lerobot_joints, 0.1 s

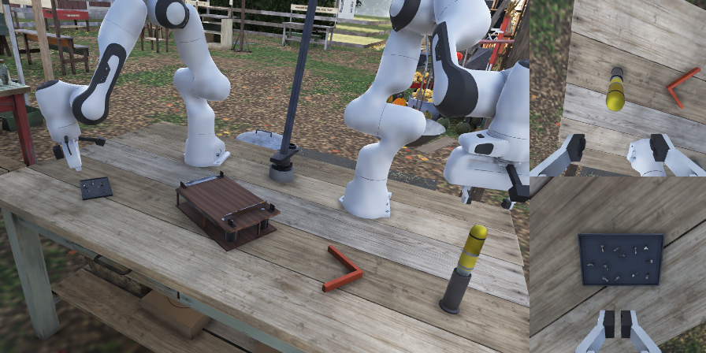R joints -5 20 -16 131 13 40 5, 523 -539 95, -14 10 -99, 58 82 0, 6. L joints 2 -15 -40 136 -11 56 -11, 424 655 302, -1 1 -100, 32 -95 -1, 70. Camera 1263 511 648, -82 -38 -43, -45 89 8
{"right_j1.pos": -4.6, "right_j2.pos": 19.9, "right_j3.pos": -16.3, "right_j4.pos": 131.0, "right_j5.pos": 12.7, "right_j6.pos": 40.1, "right_j7.pos": 4.6, "right_grip.pos": 8, "left_j1.pos": 2.2, "left_j2.pos": -14.7, "left_j3.pos": -39.6, "left_j4.pos": 135.9, "left_j5.pos": -11.3, "left_j6.pos": 55.8, "left_j7.pos": -11.2, "left_grip.pos": 87}

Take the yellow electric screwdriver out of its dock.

{"right_j1.pos": -4.2, "right_j2.pos": 18.7, "right_j3.pos": -16.4, "right_j4.pos": 134.6, "right_j5.pos": 12.5, "right_j6.pos": 36.0, "right_j7.pos": 4.1, "right_grip.pos": 10, "left_j1.pos": 2.5, "left_j2.pos": -12.9, "left_j3.pos": -40.3, "left_j4.pos": 136.7, "left_j5.pos": -10.4, "left_j6.pos": 53.5, "left_j7.pos": -11.9, "left_grip.pos": 77}
